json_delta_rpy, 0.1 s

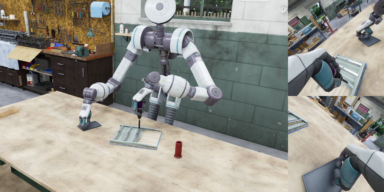R 741 -193 765, 0 0 -100, 96 29 0, 0, tips 24 44 133, 27 73 135, 9 55 93. L 575 156 924, -4 0 -100, -98 21 4, 22, tips 20 -31 153, 35 -72 154, 8 -75 154. Base. Camera 1921 1086 1608, -79 -52 -33, -56 83 3

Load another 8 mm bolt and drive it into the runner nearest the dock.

{"right": {"position": {"x": -0.1, "y": -0.1, "z": -0.8}}, "left": {"grip": 0.06}}
